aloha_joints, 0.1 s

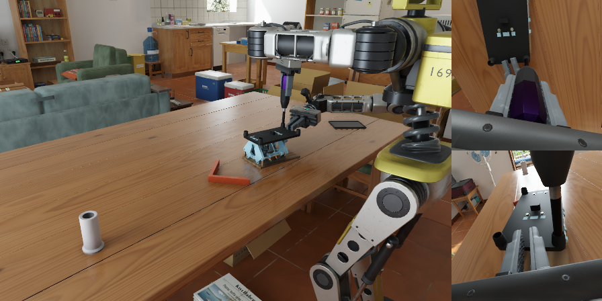R joints 18 31 -35 86 -67 63 -88, 403 -42 103, -2 97 -23, 100 2 0, 10. L joints 89 5 -87 80 -92 93 -45, 442 -46 228, 1 1 -100, 86 -51 0, 32. Torso joints 437. Base. Camera -271 1029 520, 63 -67 -38, -73 -69 1
[1.546, 0.082, -1.522, 1.396, -1.606, 1.621, -0.790, 0.29, 0.322, 0.543, -0.617, 1.508, -1.167, 1.101, -1.540, 0.09, 0.437, 0.000, 0.000, 0.000]

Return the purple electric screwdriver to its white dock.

[1.555, 0.083, -1.515, 1.398, -1.597, 1.629, -0.788, 0.20, 0.325, 0.546, -0.622, 1.507, -1.178, 1.098, -1.535, 0.08, 0.437, 0.000, 0.000, 0.000]
